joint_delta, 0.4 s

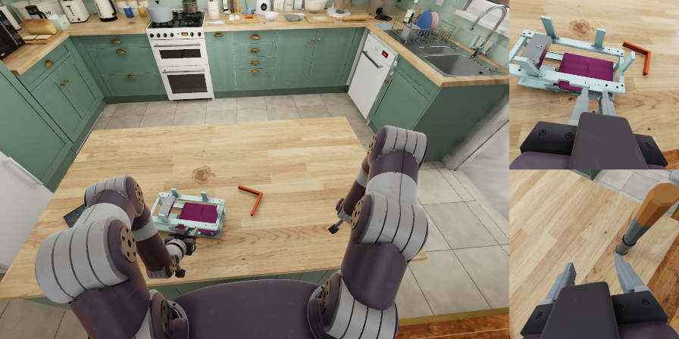R joints 28 48 19 117 15 -44 2, 418 -425 174, 44 -45 -78, -71 -71 0, 74. L joints 17 33 70 96 -24 -67 -10, 399 203 138, 75 -17 -65, -22 -98 0, 22. Torso joints 822. Base. Camera 20 -7 934, 64 -6 -76, -9 -100 0

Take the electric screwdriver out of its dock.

R601405514596425505495500 L462510462470521550535497 B500500500
